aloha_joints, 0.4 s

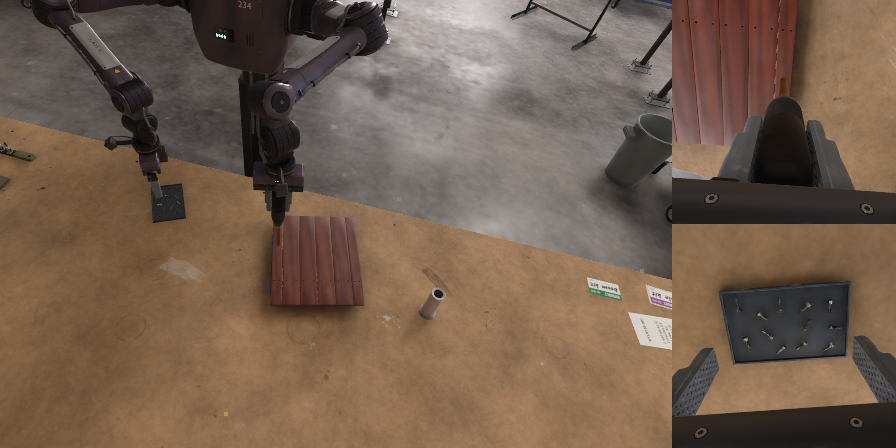R joints 96 32 -119 101 -63 0 37, 458 -141 109, 0 1 -100, -87 -50 0, 105. L joints 117 32 -127 75 -75 28 145, 584 267 278, 0 0 -100, 27 -96 0, 33. Torso joints 763. Base. Camera 1228 452 1038, -64 -4 -77, -21 97 12
[2.049, 0.561, -2.224, 1.312, -1.302, 0.483, 2.527, 0.30, 1.672, 0.561, -2.077, 1.754, -1.108, -0.001, 0.649, 0.96, 0.763, 0.000, 0.000, 0.000]

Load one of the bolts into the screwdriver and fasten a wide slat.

[2.051, 0.562, -2.224, 1.312, -1.303, 0.484, 2.526, 0.00, 1.588, 0.409, -2.098, 1.593, -1.048, 0.003, 0.508, 0.60, 0.763, 0.000, 0.000, 0.000]
